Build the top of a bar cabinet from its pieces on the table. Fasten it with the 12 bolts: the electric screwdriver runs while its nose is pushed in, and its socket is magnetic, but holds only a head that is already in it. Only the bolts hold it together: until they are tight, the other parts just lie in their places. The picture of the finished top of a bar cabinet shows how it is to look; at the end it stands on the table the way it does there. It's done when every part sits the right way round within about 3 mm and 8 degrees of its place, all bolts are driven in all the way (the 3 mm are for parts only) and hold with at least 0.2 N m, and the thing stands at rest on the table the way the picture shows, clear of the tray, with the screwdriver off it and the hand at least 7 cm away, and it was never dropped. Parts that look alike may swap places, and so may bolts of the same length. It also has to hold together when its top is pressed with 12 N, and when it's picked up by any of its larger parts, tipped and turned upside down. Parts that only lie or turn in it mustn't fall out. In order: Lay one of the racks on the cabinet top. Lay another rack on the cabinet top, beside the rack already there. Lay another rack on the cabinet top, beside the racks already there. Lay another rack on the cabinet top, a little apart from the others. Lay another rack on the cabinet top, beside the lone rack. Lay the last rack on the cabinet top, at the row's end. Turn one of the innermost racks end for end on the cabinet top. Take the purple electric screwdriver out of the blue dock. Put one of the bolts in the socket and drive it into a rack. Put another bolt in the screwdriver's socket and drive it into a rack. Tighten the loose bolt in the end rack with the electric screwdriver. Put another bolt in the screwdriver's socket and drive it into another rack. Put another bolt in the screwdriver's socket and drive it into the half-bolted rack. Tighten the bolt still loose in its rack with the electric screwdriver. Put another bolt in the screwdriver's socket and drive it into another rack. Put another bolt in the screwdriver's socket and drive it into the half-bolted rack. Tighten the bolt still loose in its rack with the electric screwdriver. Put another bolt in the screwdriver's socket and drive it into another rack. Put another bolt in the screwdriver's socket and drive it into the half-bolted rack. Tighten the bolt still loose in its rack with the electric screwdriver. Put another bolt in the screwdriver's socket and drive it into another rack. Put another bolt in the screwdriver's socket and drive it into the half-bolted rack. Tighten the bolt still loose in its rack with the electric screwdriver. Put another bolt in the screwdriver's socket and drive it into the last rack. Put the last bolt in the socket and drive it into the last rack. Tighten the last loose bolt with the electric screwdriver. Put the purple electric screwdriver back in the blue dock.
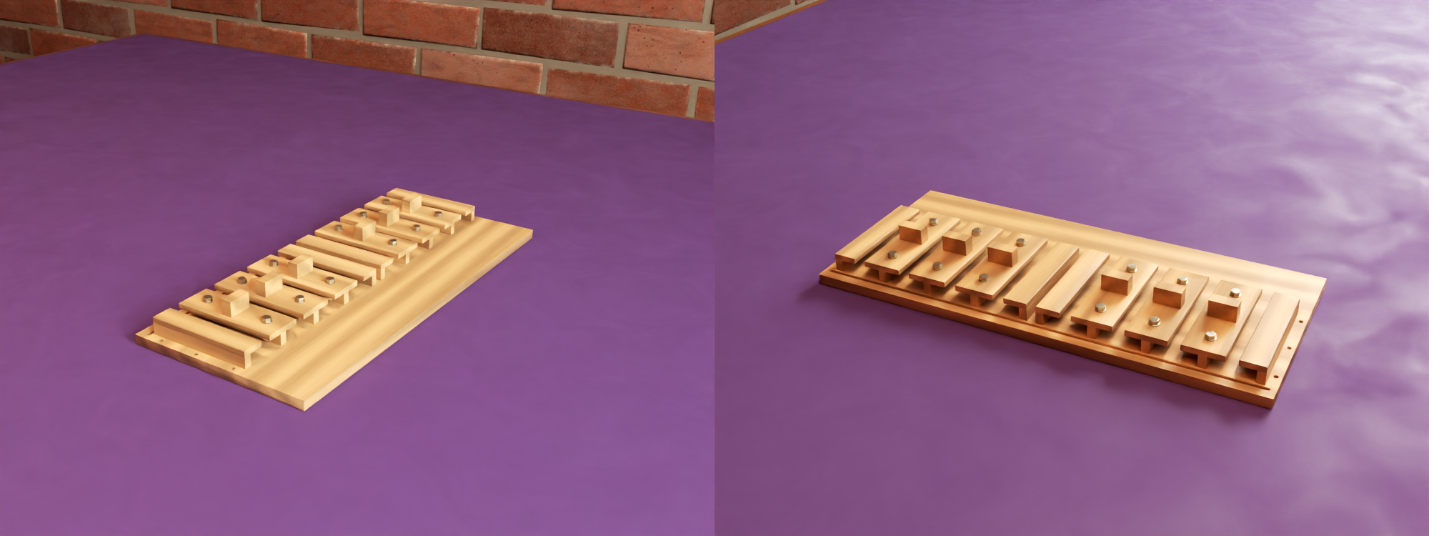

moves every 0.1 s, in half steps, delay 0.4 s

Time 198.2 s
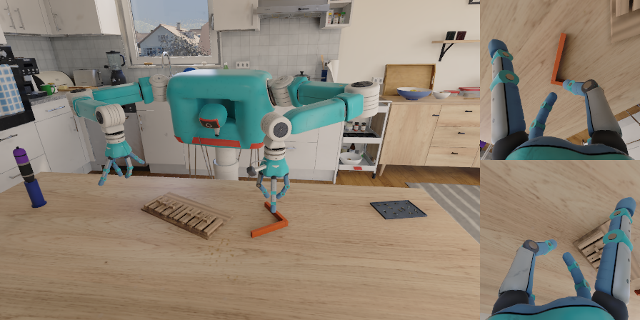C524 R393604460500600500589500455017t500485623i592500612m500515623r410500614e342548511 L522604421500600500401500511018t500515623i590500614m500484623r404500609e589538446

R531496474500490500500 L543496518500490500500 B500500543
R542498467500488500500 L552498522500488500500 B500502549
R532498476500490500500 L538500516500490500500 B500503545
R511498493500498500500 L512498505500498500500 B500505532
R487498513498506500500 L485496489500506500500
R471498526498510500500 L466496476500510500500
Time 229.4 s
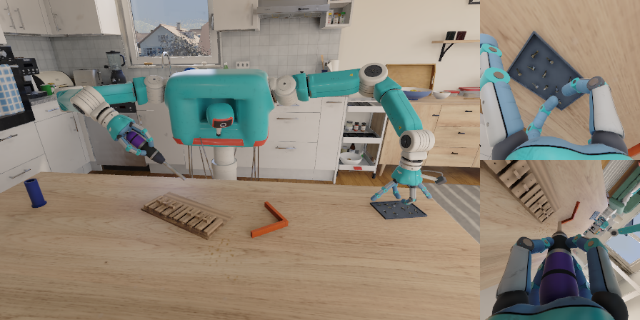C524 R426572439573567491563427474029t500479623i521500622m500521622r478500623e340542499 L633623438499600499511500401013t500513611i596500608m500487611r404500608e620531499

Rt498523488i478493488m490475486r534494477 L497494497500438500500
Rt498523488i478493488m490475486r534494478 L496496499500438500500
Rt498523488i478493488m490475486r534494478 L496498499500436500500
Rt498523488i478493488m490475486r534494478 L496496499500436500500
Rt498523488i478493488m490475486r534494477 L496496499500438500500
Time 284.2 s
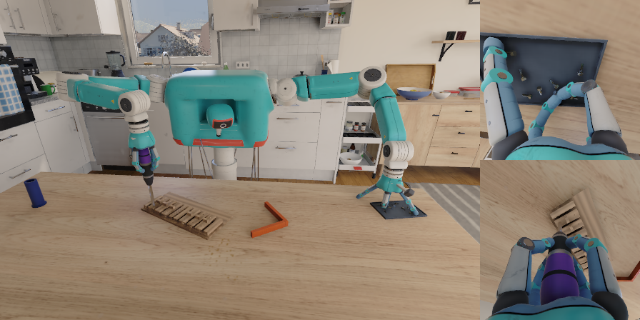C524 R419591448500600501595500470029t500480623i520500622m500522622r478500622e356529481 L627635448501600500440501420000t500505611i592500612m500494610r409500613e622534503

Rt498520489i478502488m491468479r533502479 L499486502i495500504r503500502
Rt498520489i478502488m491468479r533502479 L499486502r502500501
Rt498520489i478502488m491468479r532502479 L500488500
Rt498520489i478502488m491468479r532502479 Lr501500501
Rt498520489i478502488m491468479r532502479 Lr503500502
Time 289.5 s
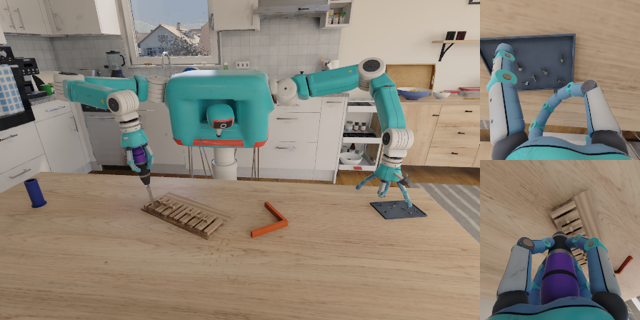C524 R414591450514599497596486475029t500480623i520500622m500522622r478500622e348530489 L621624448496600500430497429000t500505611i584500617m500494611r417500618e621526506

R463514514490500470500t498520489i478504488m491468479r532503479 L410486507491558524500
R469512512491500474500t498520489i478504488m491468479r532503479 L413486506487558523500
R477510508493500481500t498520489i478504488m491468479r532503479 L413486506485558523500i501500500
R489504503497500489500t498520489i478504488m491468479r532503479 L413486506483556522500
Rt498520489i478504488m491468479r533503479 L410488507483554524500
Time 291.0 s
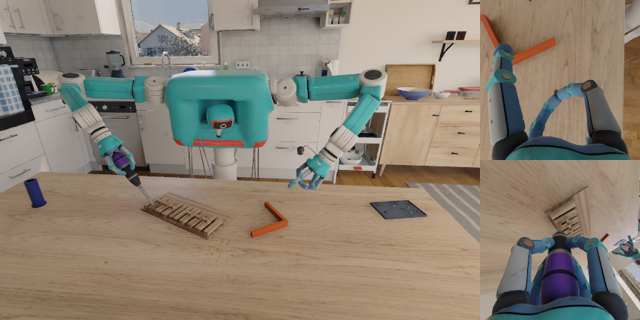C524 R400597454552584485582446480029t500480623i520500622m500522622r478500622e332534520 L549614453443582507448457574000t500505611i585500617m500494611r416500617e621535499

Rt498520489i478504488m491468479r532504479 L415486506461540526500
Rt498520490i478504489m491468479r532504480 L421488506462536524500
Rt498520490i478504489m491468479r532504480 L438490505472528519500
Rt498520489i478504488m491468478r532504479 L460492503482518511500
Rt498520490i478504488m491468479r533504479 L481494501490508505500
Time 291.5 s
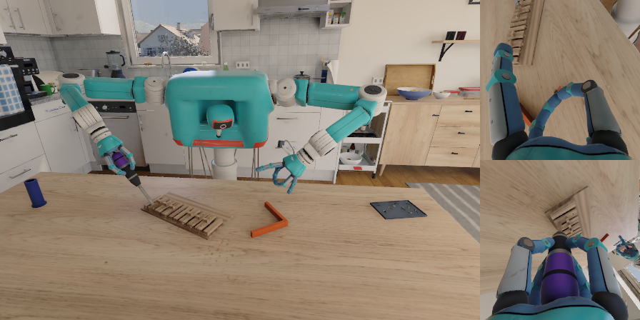C524 R400597454552584485582446480029t500479623i520500622m500522622r478500622e332534520 L525611454428569509493480598000t500505611i585500617m500494611r416500617e618548491

Rt498520490i478504488m491468479r533504479 L494496500495502503500
Rt498520489i478504488m491468479r532504479
Rt498520489i478504488m491468479r532504479
Rt498520489i478504488m491468479r532504479
Rt498520489i478504488m491468479r532504479
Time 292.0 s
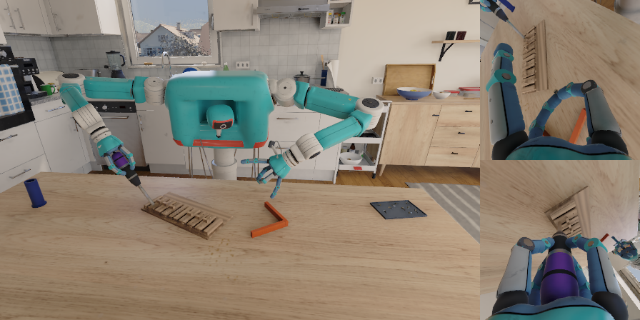C524 R400597454552584485582446480029t500479623i520500622m500522622r478500622e332534520 L513609455422562510513500599000t500505611i585500617m500494611r416500617e614558486

Rt498520489i478504488m491468479r532504479
Rt498520489i478504488m491468479r532504479
Rt498520490i478504488m491468480r532504480
Rt498520490i478504488m491468480r532504480
Rt498520489i478504488m491468479r532504479
Rt498520489i478504488m491468479r532504479
Rt498520489i478504488m491468479r532504479
Rt498520489i478504488m491468479r532504479
Rt498520490i478504488m491468480r532504480
R500494500t498520490i478504488m491468480r532504480
R498492501t498520490i478504488m491468480r532504480
R495486503t498520490i478504488m491468479r533504479
R492478506t498520490i478504488m491468479r533504479
R496472505t498520489i478504488m491468479r532504479
R510470507501500498500t498520490i478504488m491468479r532504480e501484502
R531470507502500494500t498520490i478504488m491468479r532504480
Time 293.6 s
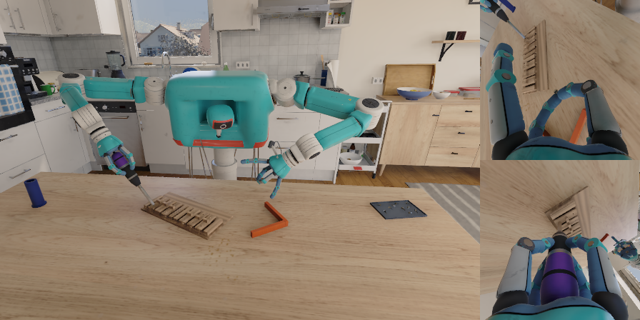C524 R400596454552584485582446480029t500479623i520500622m500522622r478500622e332534520 L513610455422562510513500599000t500505611i585500617m500494611r416500617e614558486

R557472506501500490500t498520489i478504488m491468479r533504479
R575474507501500488500t498520489i478504488m491468479r533504479
R583476508503500488500t498520490i478504488m491468479r532504480
R585476508503500488500t498520490i478504488m491468479r532504480
R588474507501500488500t498520490i478504488m491468479r532504480e518506447
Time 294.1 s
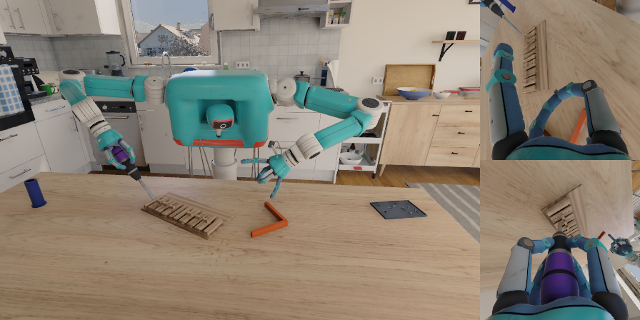C524 R402591455553583485581445479029t500479623i520500622m500522622r478500622e332531521 L513609455422562510513500599000t500505611i585500617m500494611r416500617e614558486

R588474507501500488500t498520489i478504488m491468479r533504479
R585476508503500488500t498520489i478504488m491467478r533504479
R585480508503500488500t498520490i478504488m491468479r532504480
R584474506501500488500t498520490i478504488m491468479r532504480e534504441
R585476508503500488500t498520490i478504488m491468479r532504480
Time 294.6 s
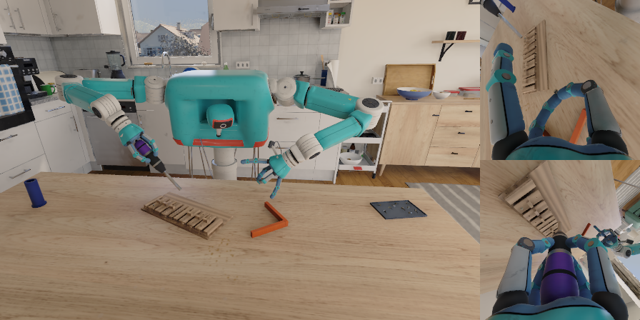C524 R424585457562578487575437478029t500479623i520500622m500522622r478500622e335534509 L513609455422562510513500599000t500505611i585500617m500494611r416500617e614558486

R585474508503500488500t498520489i478504488m491468479r533504479
R583474508501500488500t498520489i478504488m491467478r533504479
R579480507501500490500t498520490i478504488m491467479r532504480
R576486504502500492500t498520490i478504488m491468479r532504480
R569492499502500494500t498520490i478504488m491468479r532504480e551504453
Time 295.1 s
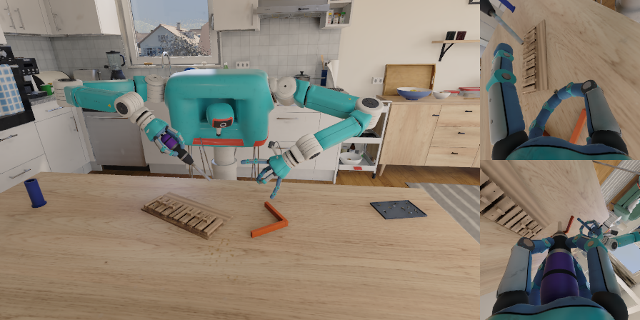C524 R447580459569571489568431476029t500479623i520500622m500522622r478500622e344536493 L513610455422562510513500599000t500505611i585500617m500494611r416500617e614558486

R557498498t498520489i478504488m491468479r532504479
R549500498t498520489i478505488m491467478r533504479
R543504496t498520489i478505488m491467478r532504479
R534506498t498520490i478505488m491468479r532504480
R525506499t498520489i478505488m491468479r532504480
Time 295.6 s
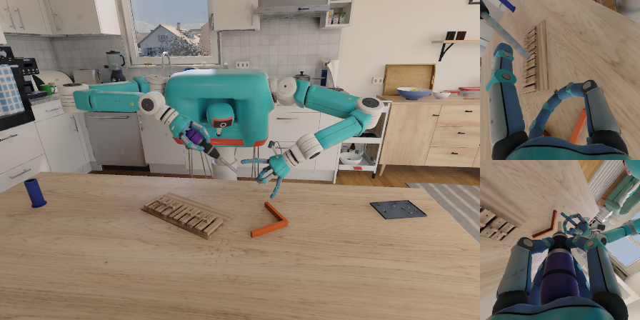C524 R468577459575566491562426474029t500479623i520500622m500522622r478500622e357539479 L513610455422562510513500599000t500505611i585500617m500494611r416500617e614558486

R516504501499500498500t498520489i478505488m491468479r532504479
R508500500t498520489i478505488m491468479r533504479
R504498501t498520489i478505488m491468479r533504479
Rt498520489i478505488m491468479r532504479
Rt498520490i478505488m491468479r532504480
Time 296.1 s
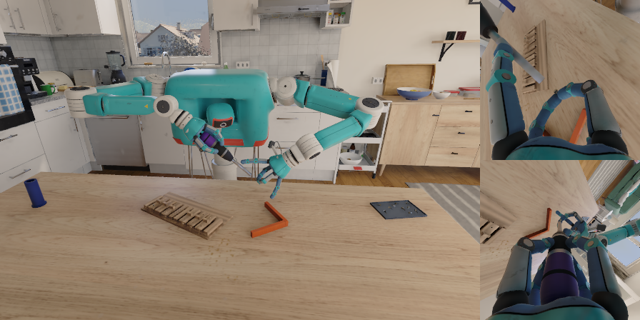C524 R479579458575566491562426474029t500479623i520500622m500522622r478500622e367541472 L513610455422562510513500599000t500505611i585500617m500494611r416500617e614558486

Rt498520490i478505488m491468479r532504480
Rt498520489i478505488m491468479r532504479
Rt498520489i478505488m491468479r533504479
Rt498520489i478505488m491468479r532504479
Rt498520490i478505488m491468479r532504480
Rt498520490i478505488m491468479r532504480
Rt498520489i478505488m491468479r532504479
Rt498520489i478505488m491468479r533504479
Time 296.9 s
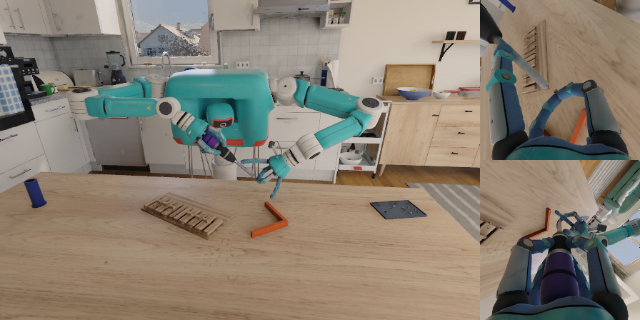C524 R480580458576565491561425475029t500479623i520500622m500522622r478500622e368542471 L513610455422562510513500599000t500505611i585500617m500494611r416500617e614558486

Rt498520489i478505488m491468479r532504479
Rt498520490i478505488m491468479r532504480
Rt498520489i478505488m491468479r532504480
Rt498520489i478505488m491468479r532504479
Rt498520489i478505488m491468479r533504479
Rt498520489i478505488m491468479r532504479
R501498502t498520489i478505488m491468479r532504479
R505500506t498520490i478505488m491468480r532504480
R507502506t498520489i478505488m491468479r532504479
R509502505t498520489i478505488m491468479r532504479 L501494502
R508502502t498520489i478505488m491468479r532504479
R506500502t498520489i478505488m491468479r532504479
R503500503t498520490i478505488m491468480r532504480
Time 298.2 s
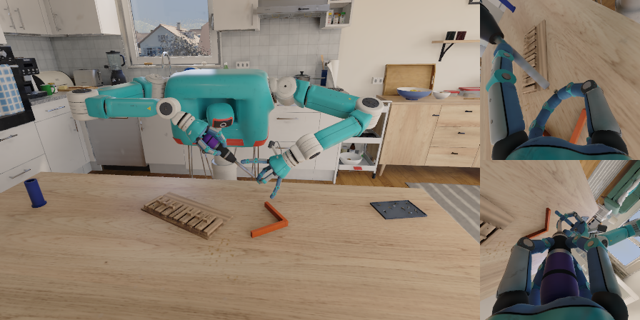C524 R481581458576565491561425475029t500479623i520500622m500522622r478500622e369543471 L513610455422562510513500599000t500505611i585500617m500494611r416500617e614558486

R501498502496496501500t498520490i478505488m491468480r532504480
R501498504491492502500t498520490i478505488m491468480r532504480
R501496504487488502500t498520489i478505488m491468479r533504479
R503494503485488502500t498520489i478505488m491468479r533504479
R502494501485488502500t498520489i478505488m491468479r532504480
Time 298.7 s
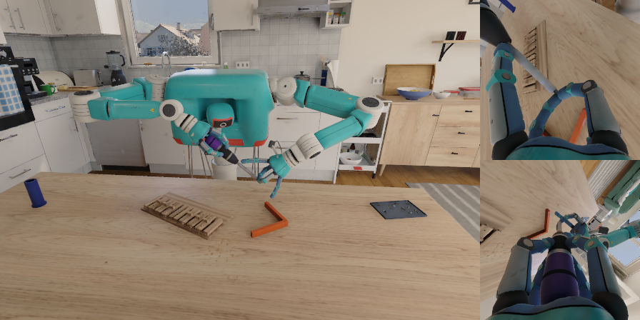C524 R482582459576565491561425475029t500479623i520500622m500522622r478500622e370544470 L513609455422562510513500599000t500505611i585500617m500494611r416500617e614557486

R502496499485488502500t498520490i478505488m491468480r532504480e503488497
R501496498485488502500t498520490i478505488m491468480r532504480
R498496499485486502500t498520490i478505488m491468480r533504479 L499496502
R498496501483486501500t498520489i478505488m491468479r533504479
R499498504485488502500t498520489i478505488m491468479r533504479 Lt500497498
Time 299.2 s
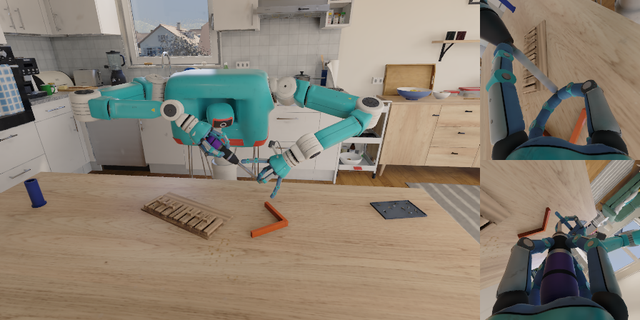C524 R483583459575565491564424489029t500479623i520500622m500522622r478500622e371543470 L513609455422562510513500599000t500505611i585500617m500494611r416500617e614558486

R499498504498500499500t498520489i478505488m491468480r533504479
R499496502518516497500t498520490i478505488m491468480r532504480
R501496502533528495500t498520490i478505488m491468480r532504480
R501494502541536495500t498520489i478505488m491468479r533504479
R501494502545538495500t498520489i478505488m491468479r532504479
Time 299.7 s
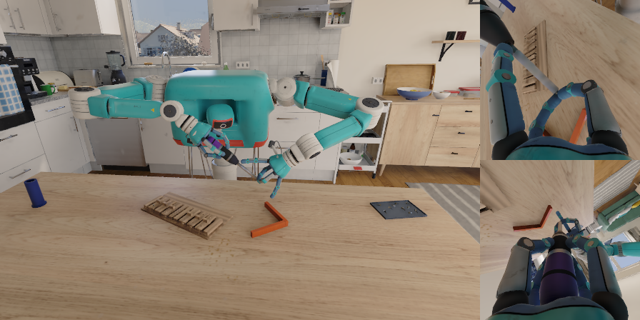C524 R483583459575565491566425508029t500479623i520500622m500522622r478500622e371541469 L513609455422562510513500599000t500505611i585500617m500494611r416500617e614558486

R502494501545538495500t498520489i478505488m491468479r532504479
R502496501545538495500t498520489i478505488m491468479r532504480
R502494501542536493500t498520490i478505488m491468480r532504480
R501494502520518497500t498520489i478505488m491468479r532504480 Lm500504497
R501492502489490503500t498520489i478505488m491467479r532504480 Lt500498498
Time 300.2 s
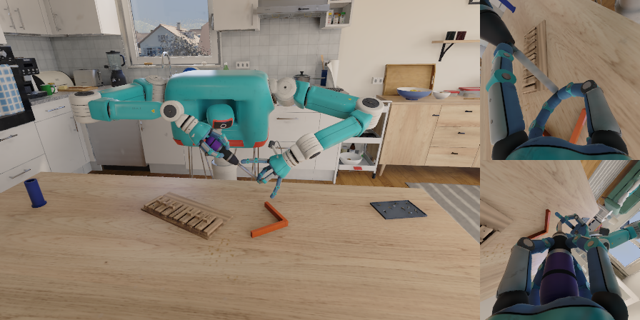C524 R483583459575565491560426470029t500479623i520500622m500522622r478500622e371545470 L513609455422562510513500599000t500505611i585500617m500494611r416500617e614558486

R504492501467470507500t498520489i478505488m491467479r532504480e506474493
R504492501456462508500t498520489i478505488m491468479r532504480
R503492503454460507500t498520490i478505488m491468480r532504480
R503490503452458509500t498520490i478505488m491468480r532504480
R504492501453458509500t498520489i478505488m491468479r532504480
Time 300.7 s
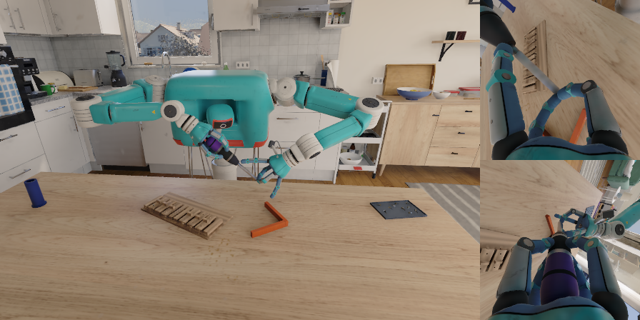C524 R483583459575566491551435444029t500479623i520500622m500522622r478500622e371547469 L513609455422562510513500599000t500505611i585500617m500494611r416500617e614558486

R504492501455458510500t498520489i478505488m491468479r533504479
R502494501471474506500t498520489i478505488m491468479r533504479e507478498
R499494502496496501500t498520489i478505488m491468479r532504479
R498492501515514498500t498520489i478505488m491469480r532504479
R496492501526526495500t498520490i478505488m491468480r532504480
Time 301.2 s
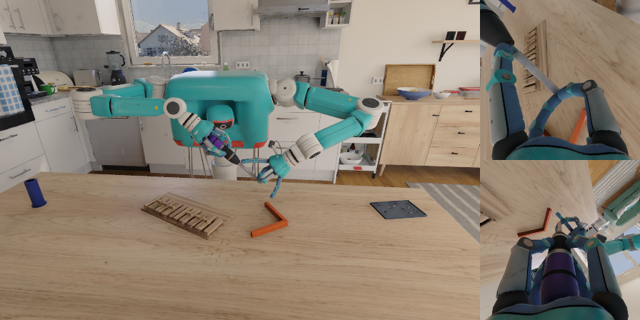C524 R484582459573568491568427496029t500479623i520500622m500522622r478500622e373541468 L513609455422562510513500599000t500505611i585500617m500494611r416500617e615558486

R494490500529528494500t498520490i478505488m491468480r533504480
R491492503527526493500t498520489i478505488m491468479r533504479
R484492504521520492500t498520489i478505488m491468479r533504479 Lt500498499
R480492503515514490500t498520489i478505488m491468479r533504479 L499498502
R483490501509508492500t498520490i478505488m491468480r533504479
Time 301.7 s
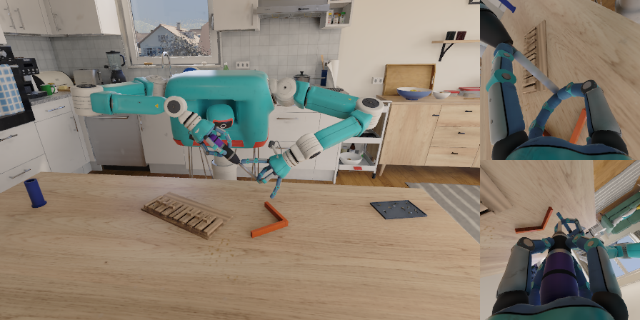C524 R484582459572569491569428499029t500479623i520500622m500522622r478500622e374539468 L513609455422561510513500599000t500505611i585500617m500494611r416500617e615558486

R490488499t498520490i478505488m491468480r533504479
R496488499t498520490i478505488m491468480r533504479 Lm500503498
Rt498520489i478505488m491468479r533505479
Rt498520489i478505488m491468479r533505479
Rt498520489i478505488m491468479r533505479
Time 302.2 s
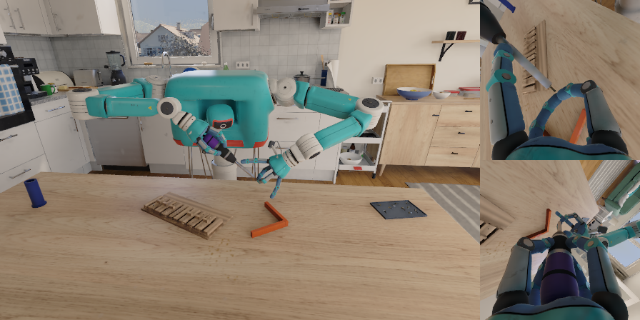C524 R480581459575565491562426475029t500479623i520500622m500522622r478500622e369542471 L513609455422562510513500599000t500504610i585500617m500495610r416500617e614558486

Rt498520489i478505488m491468479r533505479
Rt498520490i478505488m491468480r533505479
Rt498520490i478505488m491468480r533505479
Rt498520490i478505488m491468480r533505479
Rt498520489i478505488m491468479r533505479
Rt498520489i478505488m491468479r533505479
Rt498520489i478505488m491468479r533505479
Rt498520489i478505488m491468479r533505479
